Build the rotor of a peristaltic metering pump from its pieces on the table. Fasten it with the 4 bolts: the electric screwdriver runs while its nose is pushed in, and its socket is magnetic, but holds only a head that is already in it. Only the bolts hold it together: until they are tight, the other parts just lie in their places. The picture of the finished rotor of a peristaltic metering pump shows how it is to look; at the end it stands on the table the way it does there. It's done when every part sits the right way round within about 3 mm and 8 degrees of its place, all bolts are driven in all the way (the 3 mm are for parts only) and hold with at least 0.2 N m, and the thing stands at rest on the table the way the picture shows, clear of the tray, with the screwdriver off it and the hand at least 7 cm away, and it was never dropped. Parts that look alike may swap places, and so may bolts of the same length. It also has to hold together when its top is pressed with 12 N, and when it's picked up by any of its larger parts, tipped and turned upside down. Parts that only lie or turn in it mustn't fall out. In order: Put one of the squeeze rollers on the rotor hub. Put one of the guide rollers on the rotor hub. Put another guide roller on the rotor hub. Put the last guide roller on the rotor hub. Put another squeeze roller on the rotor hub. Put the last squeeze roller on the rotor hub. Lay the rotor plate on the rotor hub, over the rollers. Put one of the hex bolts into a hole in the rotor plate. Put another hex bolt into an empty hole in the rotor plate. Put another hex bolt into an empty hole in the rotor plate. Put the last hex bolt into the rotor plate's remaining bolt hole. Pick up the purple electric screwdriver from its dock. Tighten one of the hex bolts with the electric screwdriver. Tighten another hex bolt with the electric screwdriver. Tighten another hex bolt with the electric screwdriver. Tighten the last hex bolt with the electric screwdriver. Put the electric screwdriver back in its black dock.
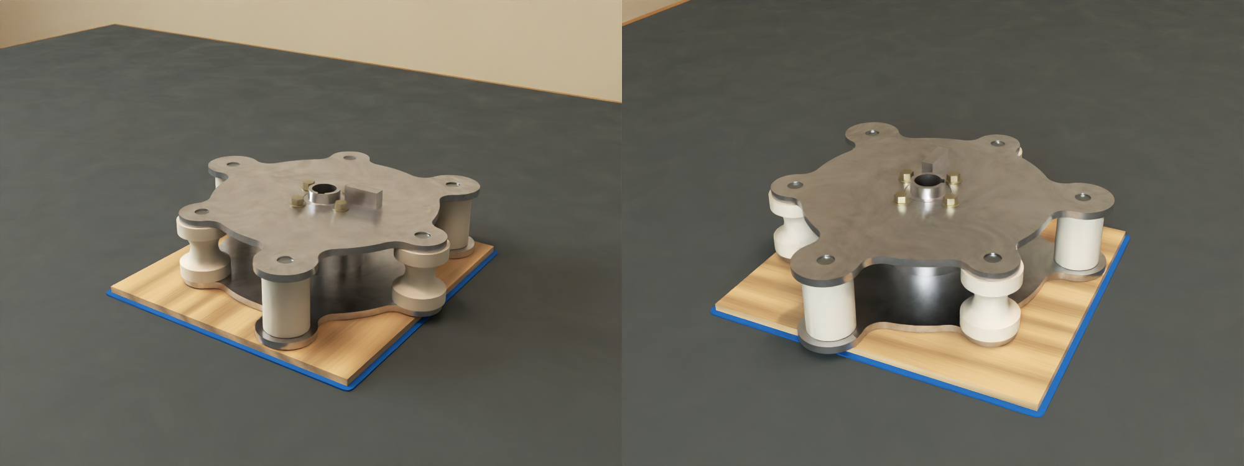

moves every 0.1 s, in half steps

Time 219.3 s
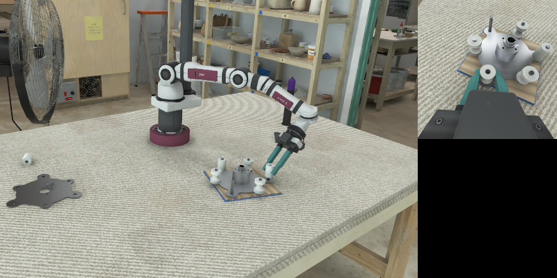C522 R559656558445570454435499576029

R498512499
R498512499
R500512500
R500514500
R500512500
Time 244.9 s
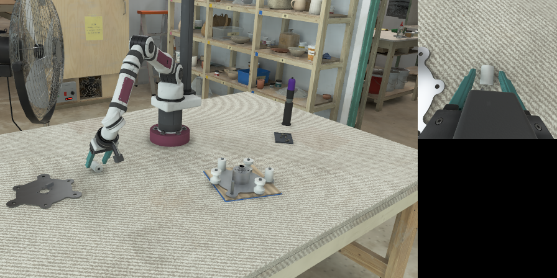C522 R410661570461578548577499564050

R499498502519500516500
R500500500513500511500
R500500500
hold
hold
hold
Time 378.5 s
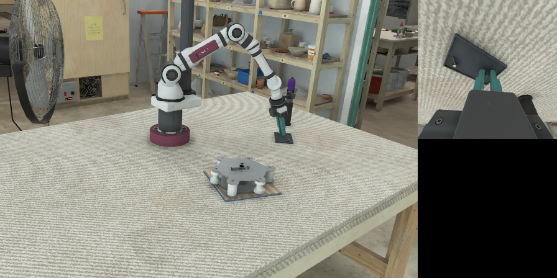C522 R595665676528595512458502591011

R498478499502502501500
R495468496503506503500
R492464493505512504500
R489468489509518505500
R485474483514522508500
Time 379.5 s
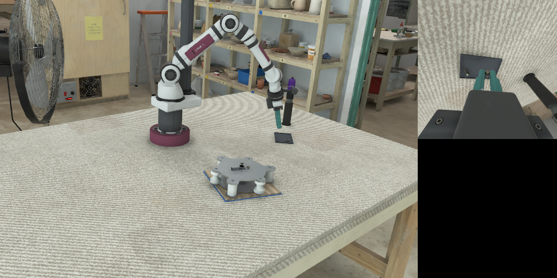C522 R588654670523595523496478597011

R484490487517530511500
R483492489519532512500
R483492489520532510500
R485492490520530510500
R487492490520530510500
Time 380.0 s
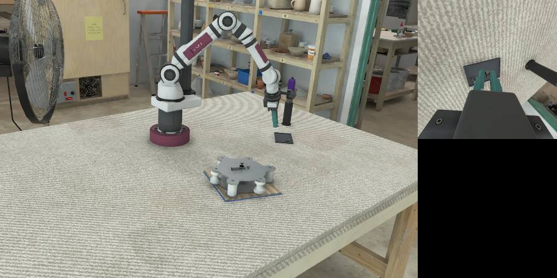C522 R584651667523592533526462589011

R487492489520530510500
R489490489518530509500
R491490490518530509500
R493492491520532510500
R493492491520530510500
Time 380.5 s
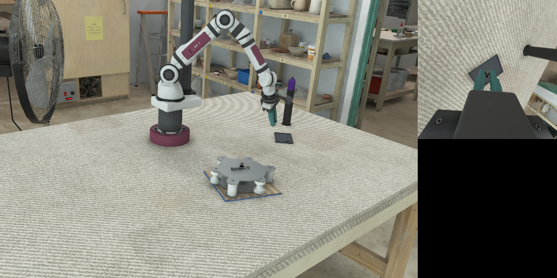C522 R581649665526587542552451570011

R494492489521530508500
R495492490521530508500
R496494488521532508500
R499492487519532507500
R499492485519530507500
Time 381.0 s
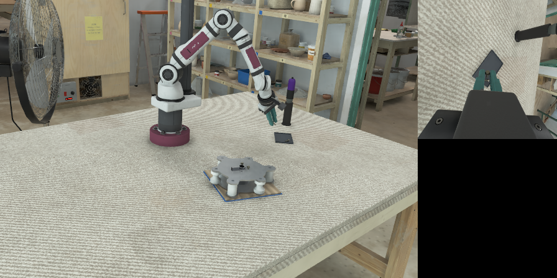C522 R581646661534580549572444542011

R500492483519530507500
R502494484519532507500
R503494480519532505500
R503494480519532505500
R504494478519532505500
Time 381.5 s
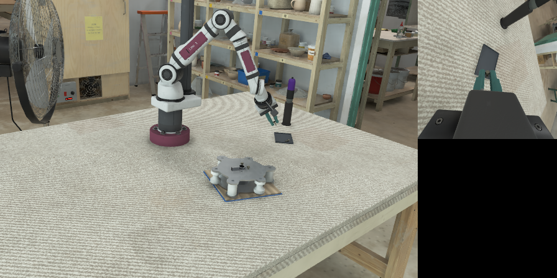C522 R581644657543574552582444512011

R506494474519532505500
R506494472520532503500
R505494470518532503500
R505494470518532503500
R507494466518532505500
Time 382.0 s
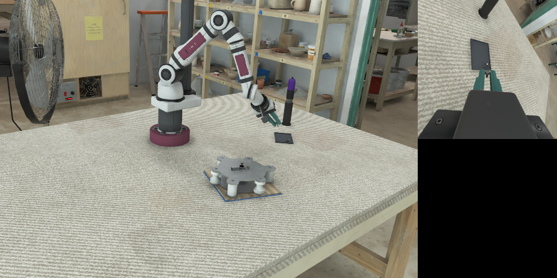C522 R583642648557566550582448474011

R507496464518534505500
R506496462516534502500
R505496459517534500500
R504496457517534500500
R503496454514534501500
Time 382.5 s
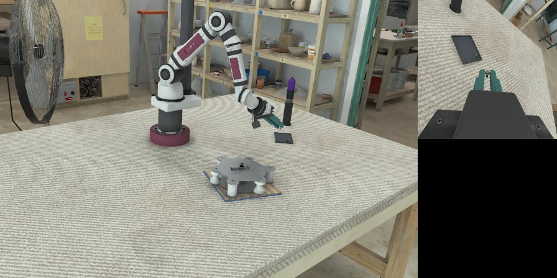C522 R585641637570559540570457443011

R501496453514534501500
R500496451515534499500
R499498448515534499500
R498496444513534499500
R495496442513536499500
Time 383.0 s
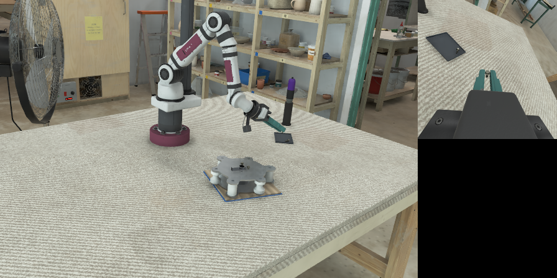C522 R585640623580554524548466419011

R491498441513536499500
R487498439513536499500
R485498439511536498500
R483498438511536498500
R480498436510536497500
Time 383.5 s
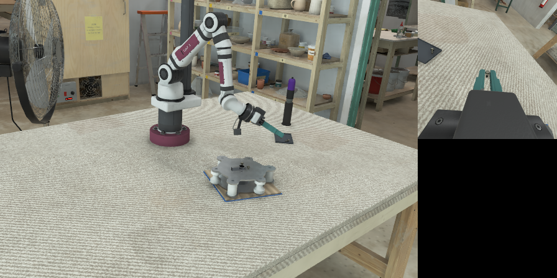C522 R581640606586551504518476405011

R475498437510538497500
R472500433510538497500
R470500435510538497500
R467500436508538497500
R463500436508538497500
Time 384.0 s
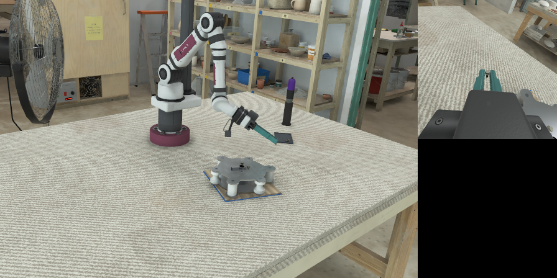C522 R572639588585549479484485402011

R458500437508538497500
R454500437508538497500
R448500439506538496500
R446500440505538498500
R443500442505538498500
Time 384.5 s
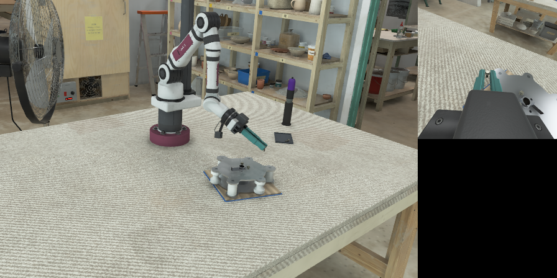C522 R559640572575548455452493412011

R438502444505538498500
R435504447503538497500
R429504451503538499500
R429506455503538499500
R437512463503534499500
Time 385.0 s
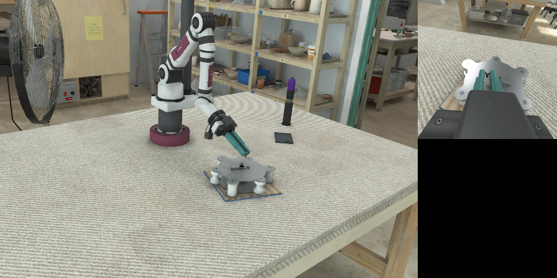C522 R540641558558549434426497433011

R447518471503528499500
R464522482502518501500
R478522489502510501500
R491518495
R498512499
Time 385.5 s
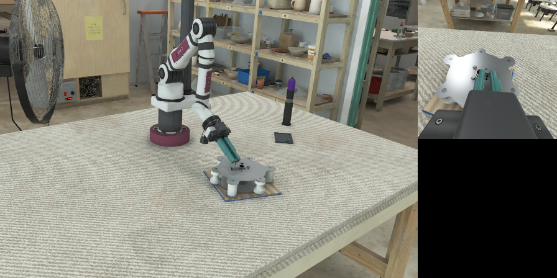C522 R533646554550550429419498442011

R500506500
hold
hold
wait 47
R500504500
R502510501
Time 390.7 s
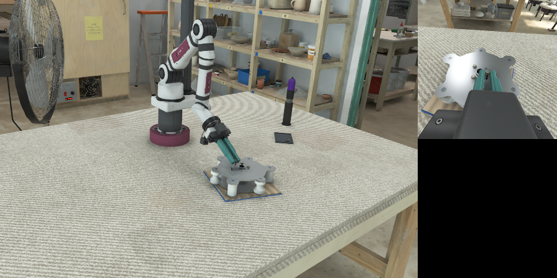C522 R533647555550550429419498442011

R502510501
R500510500
hold
R500502500
hold
R500502500
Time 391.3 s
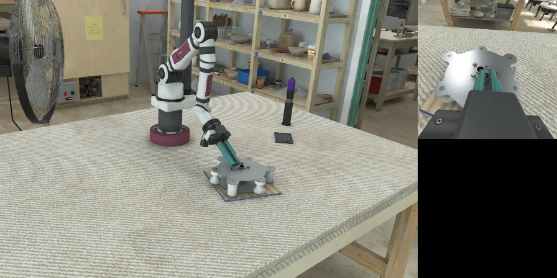C522 R533649555550550429419498442011

hold
R498502499
R499502497
R501502498
hold
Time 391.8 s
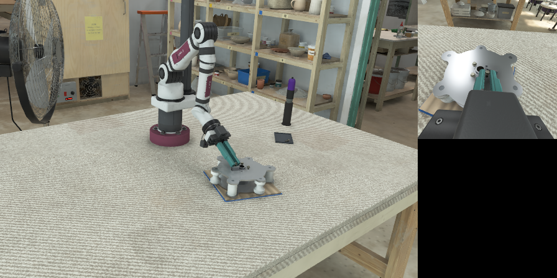C522 R533649554550550429419498441011

R500504500
hold
hold
hold
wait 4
R500500500500502500515
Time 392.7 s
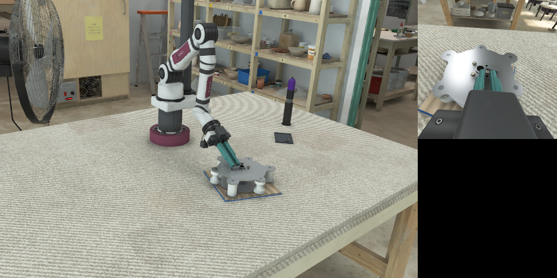C522 R533650554550550429419498442011

R500500500500502500505
R500500500500500500500
hold
hold
hold
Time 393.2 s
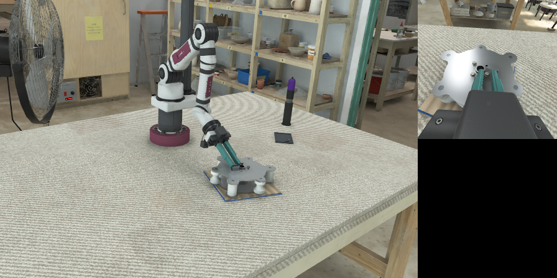C522 R533650554550550429419498442016

hold
hold
hold
hold
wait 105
R500498500
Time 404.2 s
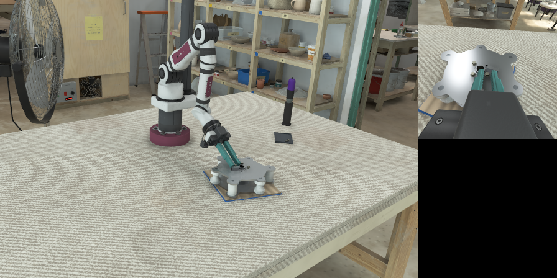C522 R533650554550550429419498442016

R500494500
R502486501
R506476502499498502500
R511468504497492503500
R522470509494486504500
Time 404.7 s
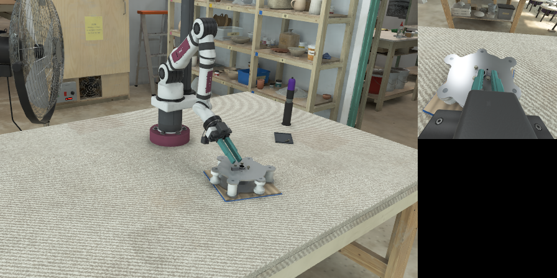C522 R534645555551550430420497440016

R533476515493480506504
R545486522490472509500
R552492527487468510497
R553498529487466510500
R553500529487464510500
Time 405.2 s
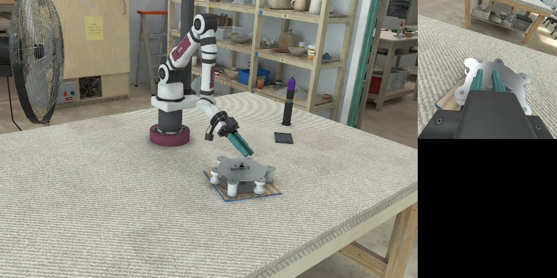C522 R546641561563548439437485424020

R552502533486464509508
R552502537486464509500
R549500538484464507500
R548500538484464507500
R545502539484466507500
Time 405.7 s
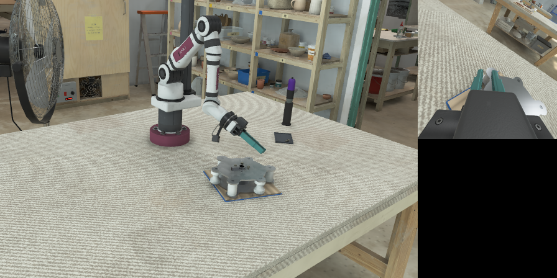C522 R560641570576547454466469411018

R542502542483466506500
R539502543483464506500
R539502543483464506500
R537502544483466504500
R534502545481466504500
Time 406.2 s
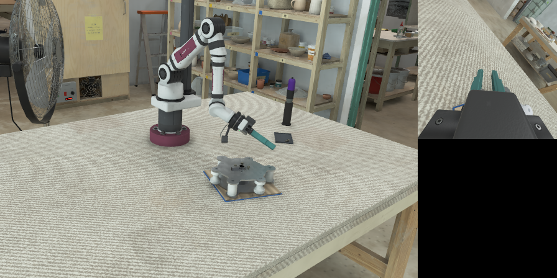C522 R571642582584546472496453412018

R534502545481466504500
R532500545481466504500
R528500545480466503500
R525502546480466501500
R524502548480466501500
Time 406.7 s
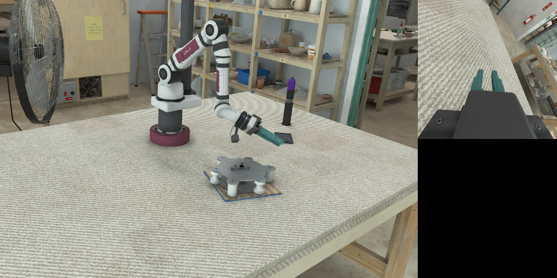C522 R579642594589545490523438425018

R522502547480466501500
R521500547481466499500
R518502548481466499500
R516502547479468498500
R516500547480468497500
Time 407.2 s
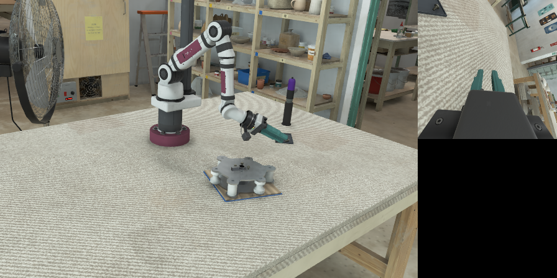C522 R585643607589545509543426448018

R514500546480468497500
R512502546480466497500
R510502547480466497500
R506502545481468495500
R506500545479468492500
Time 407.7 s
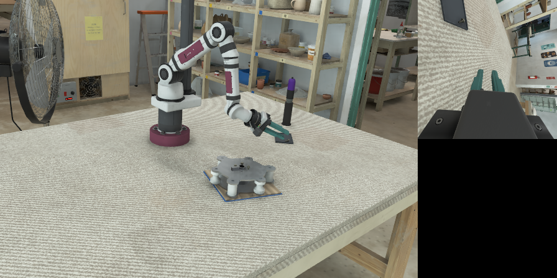C522 R588643620585546526551417477018

R504502545479468492504
R502502544479468494500
R500502543479468492500
R501502541481468493500
R499502540481468493504
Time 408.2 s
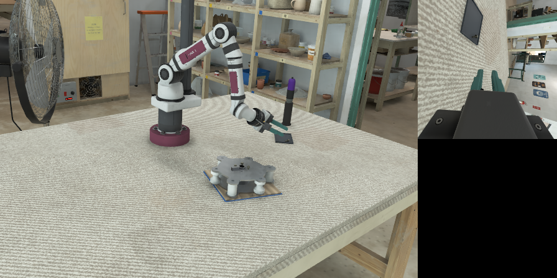C522 R588644632578547541548413508018

R497500540480468490504
R496500539481468488500
R494502538481468488497
R494502536480468490500
R493502536481468488500
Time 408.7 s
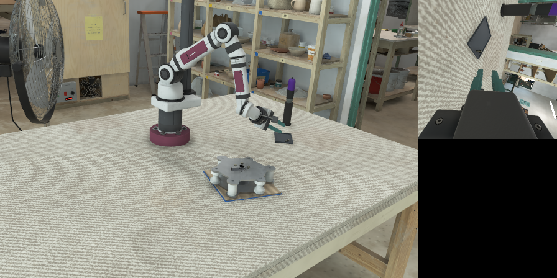C522 R587644642570548553535413534019

R493502536481468488500
R491502533481468488500
R490502531482468486500
R490502531484468487500
R490502531484468487500
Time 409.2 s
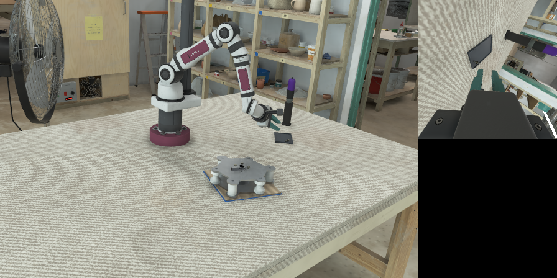C522 R585645651558552563512418556019

R490502526484470487500
R490502526482470485500
R489502524482468485500
R489502524484468485504
R488504521484468485500
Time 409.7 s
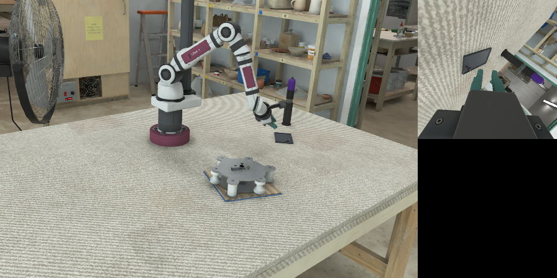C522 R581646659545556570481430569019

R488504521484468485500
R488502519484468485500
R489502517484468485497
R489504517485468483500
R490504515485470483507
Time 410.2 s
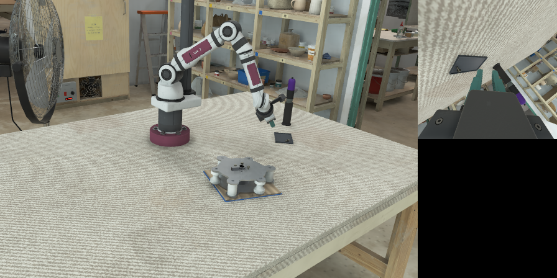C522 R578647664532561572451445568020

R488502515485470483500
R489502513487468484500
R489504511487468484500
R490504509487468484500
R490504509485468483500
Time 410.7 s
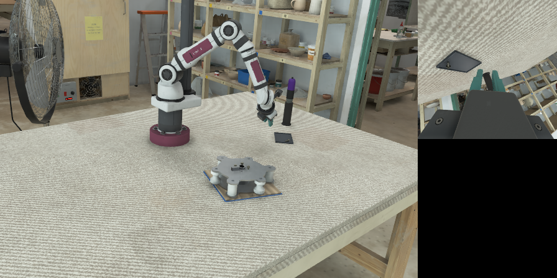C522 R575648667521567571426463556020

R493504508485468483500
R493504506487468484500
R492504503487466484500
R492504503487466484500
R494504504487468484504
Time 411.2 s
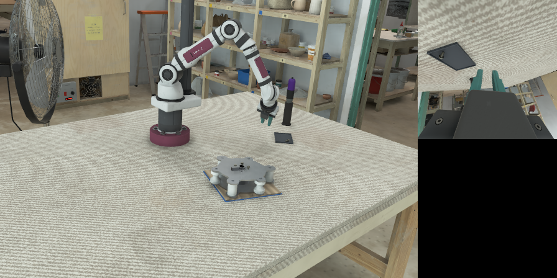C522 R573649668511573568409480537020

R497504503489468483500
R497504501489468483500
R496504499487466484497
R498504499487466484500
R499504497489468485500
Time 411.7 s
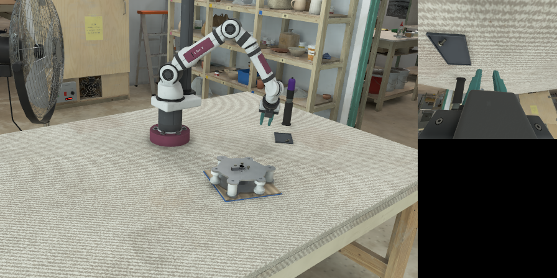C522 R572650669503580560400499506021

R499504497489468485500
R501504496489466485500
R501504496489466485500
R501504496489466485500
R504502495490470487500
